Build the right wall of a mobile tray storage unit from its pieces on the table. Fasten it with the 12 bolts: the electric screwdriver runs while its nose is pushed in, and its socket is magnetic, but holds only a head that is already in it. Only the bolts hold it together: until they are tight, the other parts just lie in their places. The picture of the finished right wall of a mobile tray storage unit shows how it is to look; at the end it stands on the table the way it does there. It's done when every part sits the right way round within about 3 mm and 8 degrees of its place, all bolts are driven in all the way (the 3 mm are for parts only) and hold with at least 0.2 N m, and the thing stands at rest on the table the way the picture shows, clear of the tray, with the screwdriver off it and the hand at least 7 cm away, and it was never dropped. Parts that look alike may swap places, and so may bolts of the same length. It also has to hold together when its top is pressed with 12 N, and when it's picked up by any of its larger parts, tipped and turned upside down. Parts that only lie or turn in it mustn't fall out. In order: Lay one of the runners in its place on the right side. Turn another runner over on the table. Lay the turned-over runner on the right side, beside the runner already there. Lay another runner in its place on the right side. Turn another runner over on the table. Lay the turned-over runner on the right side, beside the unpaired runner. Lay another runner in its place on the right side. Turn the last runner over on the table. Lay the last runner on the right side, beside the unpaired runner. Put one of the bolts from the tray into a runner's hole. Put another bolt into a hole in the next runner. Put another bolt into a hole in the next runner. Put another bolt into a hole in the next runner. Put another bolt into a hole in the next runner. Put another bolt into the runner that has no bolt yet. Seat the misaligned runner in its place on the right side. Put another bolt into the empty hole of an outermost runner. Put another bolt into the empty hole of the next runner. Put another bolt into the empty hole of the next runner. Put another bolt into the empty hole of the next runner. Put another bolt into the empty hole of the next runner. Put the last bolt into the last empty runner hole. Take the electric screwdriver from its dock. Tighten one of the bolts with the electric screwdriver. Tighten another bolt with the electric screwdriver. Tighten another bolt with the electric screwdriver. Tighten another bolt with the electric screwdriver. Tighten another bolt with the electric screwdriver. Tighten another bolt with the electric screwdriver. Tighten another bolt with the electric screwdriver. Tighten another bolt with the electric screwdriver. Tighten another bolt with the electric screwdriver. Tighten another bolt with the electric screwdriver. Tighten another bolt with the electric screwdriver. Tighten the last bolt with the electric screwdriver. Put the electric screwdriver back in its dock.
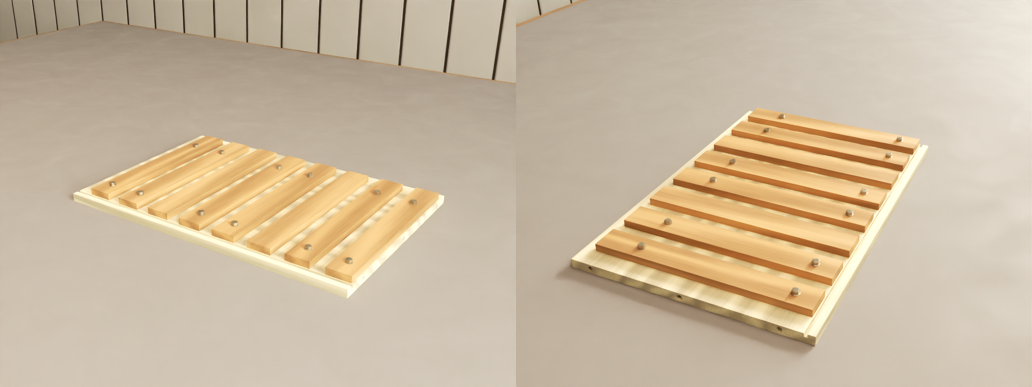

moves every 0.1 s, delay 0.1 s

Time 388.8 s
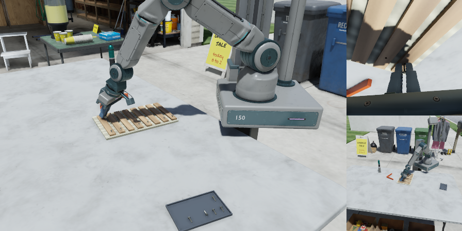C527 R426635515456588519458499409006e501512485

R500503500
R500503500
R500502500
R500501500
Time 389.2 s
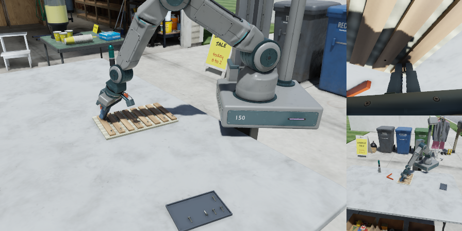C527 R426636515456588519458499409006e501513486

hold
hold
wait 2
R500500500500500500514
R500500500500500500505
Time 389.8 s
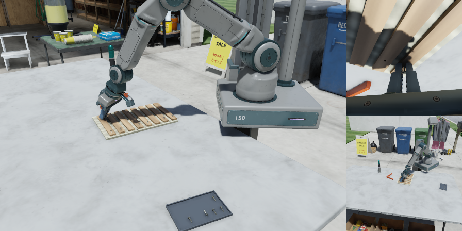C527 R425636515456588519458499409006e501513486

hold
hold
hold
hold
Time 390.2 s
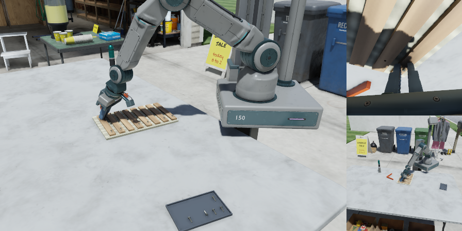C527 R425636515456588519458499409011e501513486

hold
hold
hold
hold
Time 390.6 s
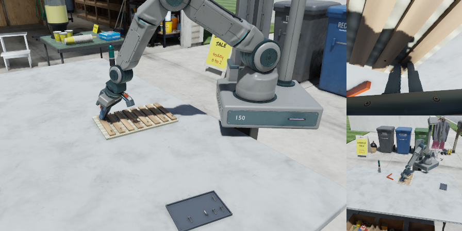C527 R425636515456588519458499409011e501513486

hold
hold
hold
hold
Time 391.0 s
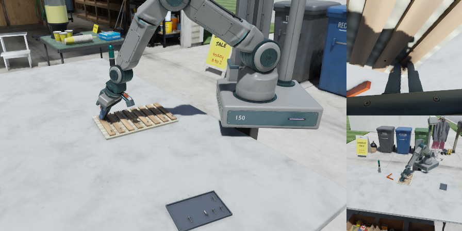C527 R425636515456588519458499409011e501513486

R500499500
R502491498500498499500
R505480494499495498500
R513477483498489494500
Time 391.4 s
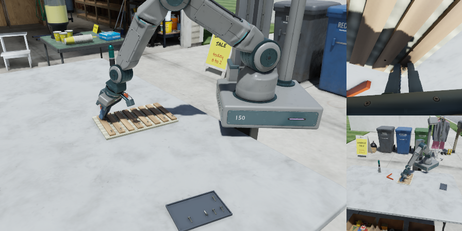C527 R426634514456588518460499408011e503510486

R523482471497482490500
R530491461497478487500e516482499
R532497458497478486500
R533500457498478486500
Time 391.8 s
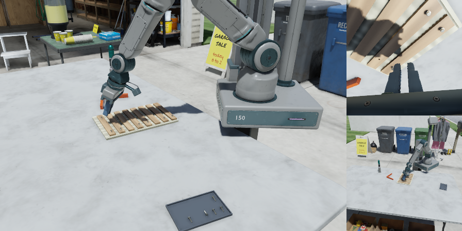C527 R436627502466594505485499401011e510502485

R534499457499478486500
R534499457501478486500
R532499458502478487500
R531499458503478487500
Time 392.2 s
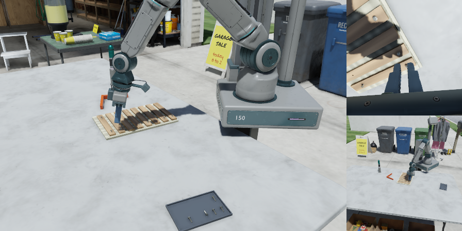C527 R450627484485599497517499401011e514500479

R532499458504478487500
R533501456505478487500
R534502456506479488500
R533501457507479489500
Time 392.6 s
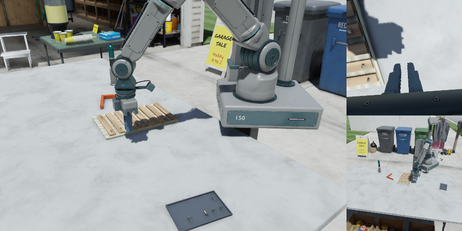C527 R463627466504600502547500412011e519501467

R532500456507478489500
R531500456508478489500
R531499457509479490500
R531499457510479491500
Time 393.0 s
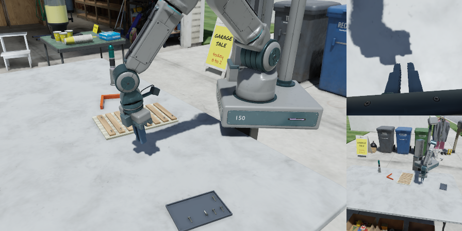C527 R477627448517597516572499430011e524504454

R532499457511478492500
R530500456511478493500
R529501456511479494500
R529500457512479495500
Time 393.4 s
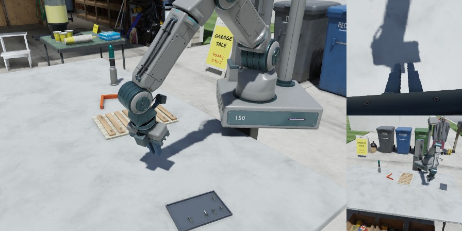C527 R490626430519591537590499456011e532511440

R530499457512479496500
R531499456512479497500
R531500457512479498500
R530501457513480499500
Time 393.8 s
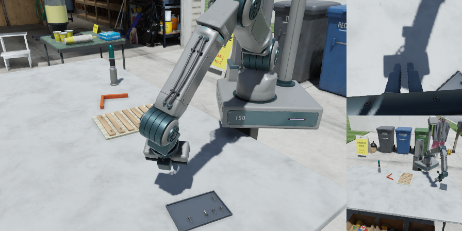C527 R502626412509582556599500485011e542521427

R529500457513480500500
R528501458513479501500
R528504459512479502500
R524512467511482502500
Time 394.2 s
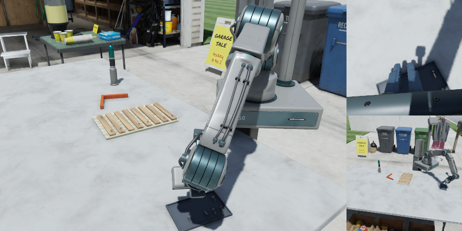C527 R514626394489570571599500515011e555537416

R517521477509485502500
R508522488505490501500
R503516495502496501500
R500508499
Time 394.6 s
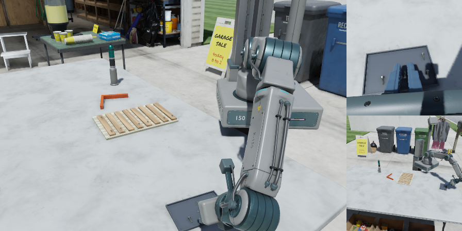C527 R521634385474562574594500533011e561550411

R499504500500500500500
hold
hold
hold
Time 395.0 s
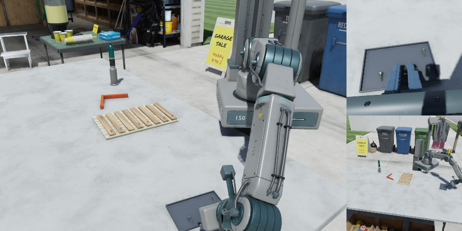C527 R520635385474562574594500533011e560551411

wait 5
R500502500500501500500
R500506500500502500500
R500508501500502500500
R500507500
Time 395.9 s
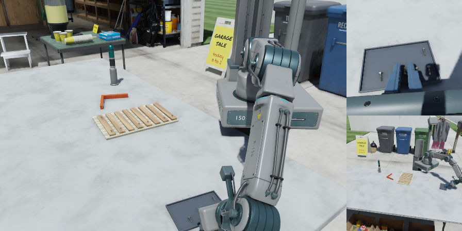C527 R520637385475562575595500532011e560553411

R500504500
R500502500
hold
hold
hold
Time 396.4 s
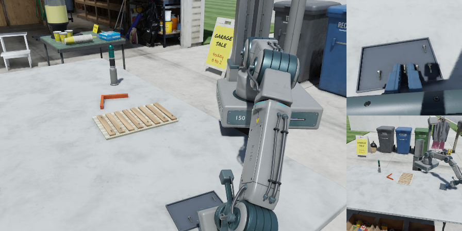C527 R520638385476562575595500531011e559554411

R500501500500501500489
hold
R500501500500500500500
hold
hold
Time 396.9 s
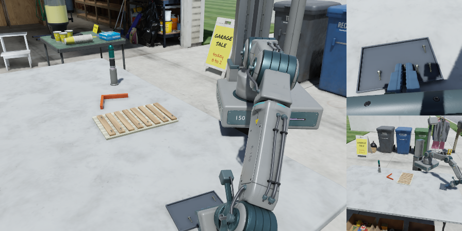C527 R520638385476561575595500531006e559554410

hold
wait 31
R500495501499501500500
R499485503498502500500
R494474509496506499500
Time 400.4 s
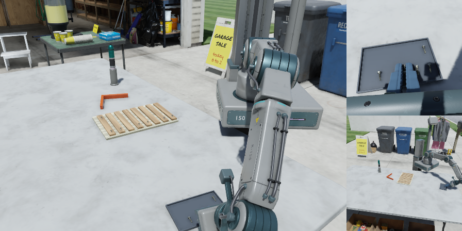C527 R520636385477562575596500529006e559551411

R487471519493513498500
R479476530490519498500
R473486538489522498500e473457523
R471494541488523499500
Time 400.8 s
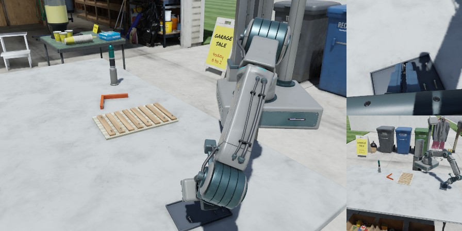C527 R512626397496572569600500506006e551533418

R471498541487523500500
R472498542487523502500
R472498543488523503500
R472498544488523503500
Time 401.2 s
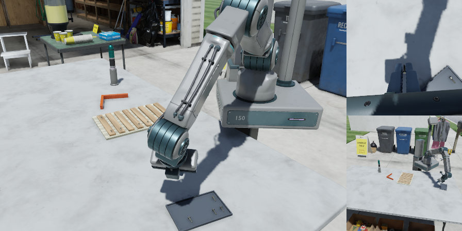C527 R501626414515583553596500473006e539519430

R471498544488523504500
R471499544488523506500
R471501545489523507500
R471501546490523508500
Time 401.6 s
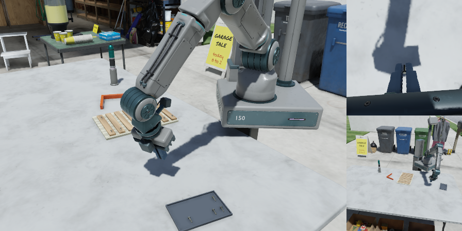C527 R489626433522592531582500442006e530509444

R470500547490524509500
R470499546491524510500
R471500546492524510500
R472500546493524511500
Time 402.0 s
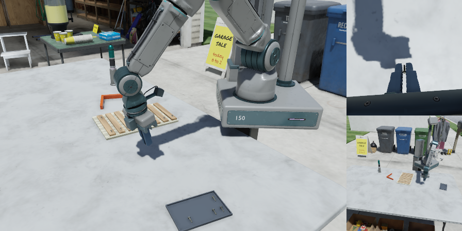C527 R476626452517598512557500418006e523502458

R471500546493524512500
R472500546494524513500
R473500546496524513500
R474499546497524513500
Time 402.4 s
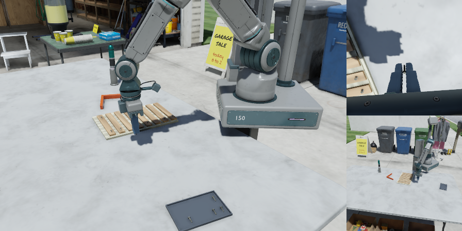C527 R464626471501600500525500403006e519499471

R474499546498524513500
R473499546500524513500
R471499545501524514500
R471499545502524514500
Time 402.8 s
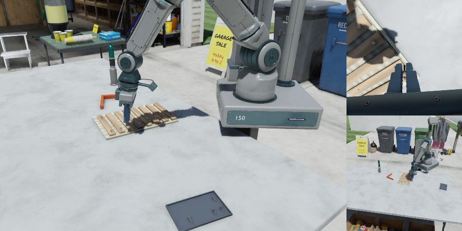C527 R453626490482598501490500401006e516498478

R471499546503524514500
R470500545504525513500
R470501544505525513500
R473506540506523512500
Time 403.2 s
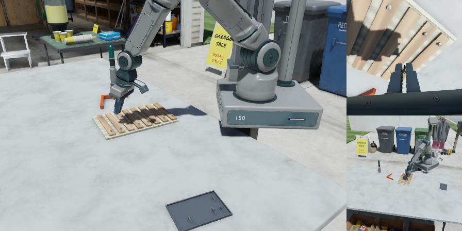C527 R440626510467593516455499410006e511503479

R479514531507520510500
R485519519506515507500
R492517508503508504500
R498512502501503502500
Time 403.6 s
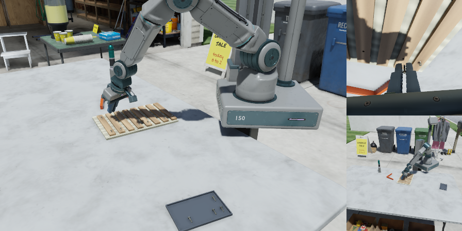C527 R434632519462588530437500422006e505514471

hold
R500502499
hold
hold
